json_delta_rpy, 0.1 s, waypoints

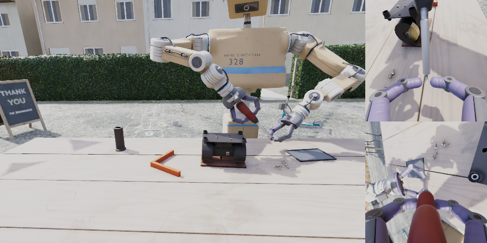R 390 -44 155, -3 70 -72, 0 -72 -70, 23, tips 0 -20 130, 0 19 130. L 393 43 59, 24 -71 -67, -97 -18 -16, 12, tips 0 15 130, 0 -14 130. Base. Camera 1153 -273 366, -96 -6 -28, -6 100 -2

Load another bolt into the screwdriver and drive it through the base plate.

{"right": {"position": {"x": 0.9, "y": -23.4, "z": 22.8}, "grip": 0.07, "thumb": {"thumb_x": 0.0, "thumb_y": 13.9, "thumb_z": -7.2}, "index": {"index_x": 0.0, "index_y": -22.0, "index_z": -12.6}}, "left": {"position": {"x": -0.1, "y": 0.0, "z": -0.3}, "rotation": {"roll": 0.1, "pitch": 0.1, "yaw": -0.1}, "grip": 0.09, "index": {"index_x": 0.0, "index_y": 0.7, "index_z": 0.6}}}
